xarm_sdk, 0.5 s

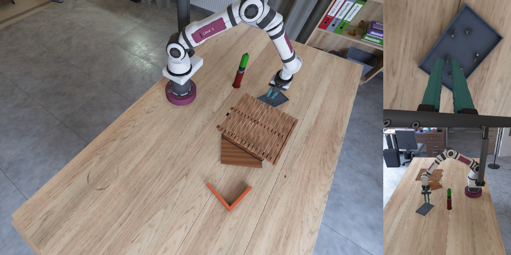R 417 234 43, -3 22 -97, 99 12 0, 13. Camera 410 -489 725, -28 41 -87, 82 57 0
arm.set_servo_cartesian([417.2, 234.5, 43.5, -179.8, -13.1, 96.6])
arm.set_gripper_position(140)

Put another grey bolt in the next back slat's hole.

arm.set_servo_cartesian([418.5, 239.1, 20.0, -179.8, -13.1, 96.6])
